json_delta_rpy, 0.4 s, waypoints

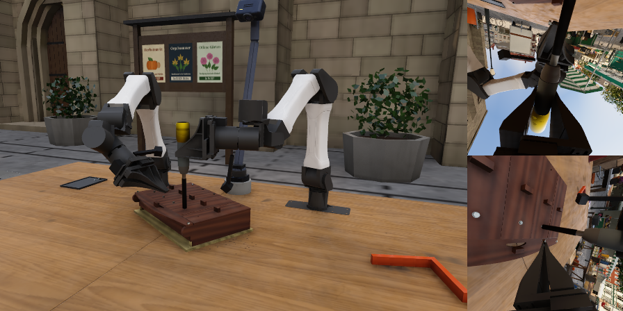R 407 -48 115, 5 79 -61, -4 62 79, 2. L 401 3 212, 24 -97 1, 97 24 -1, 29. Camera 1119 433 368, -91 -37 -19, -38 93 1

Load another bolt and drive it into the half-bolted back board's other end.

{"right": {"position": {"x": -0.3, "y": -0.3, "z": -0.4}, "rotation": {"roll": 0.0, "pitch": 0.1, "yaw": 0.0}, "grip": 0.01}, "left": {"position": {"x": -0.7, "y": 0.2, "z": 4.3}, "rotation": {"roll": 0.2, "pitch": -0.1, "yaw": 0.2}, "grip": 0.32}}
